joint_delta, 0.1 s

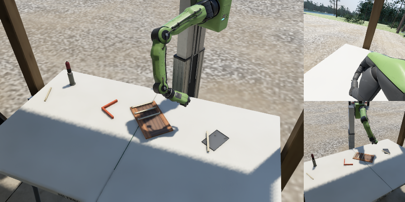R joints -62 80 71 56 71, 208 -484 168, -9 42 -91, 89 43 11, 0, tips 18 39 106, 19 52 108, 7 44 68, -10 41 61. Torso joints 834. Base. Camera 889 -1472 1197, -53 55 -65, 73 69 -1

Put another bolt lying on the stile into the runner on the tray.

R484547493554506500t500503498i500499499m500500500r500500501 B500500500
